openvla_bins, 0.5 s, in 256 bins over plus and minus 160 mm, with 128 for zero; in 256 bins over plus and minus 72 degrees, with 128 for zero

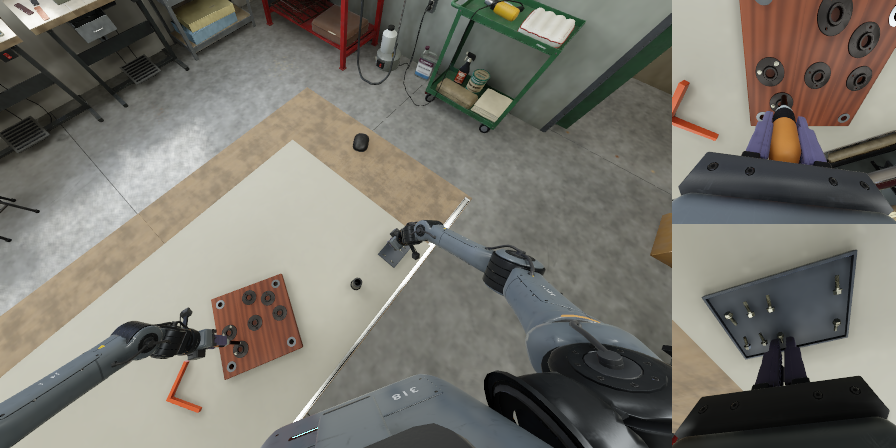R 260 83 1044, -15 21 97, -73 64 -25, 9. L -404 405 765, 19 47 86, 95 -31 -4, 31. Base. Camera 1023, 0 -36 -93

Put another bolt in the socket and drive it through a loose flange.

128 130 130 128 128 128 26 143 137 123 137 116 133 1 128 128 128
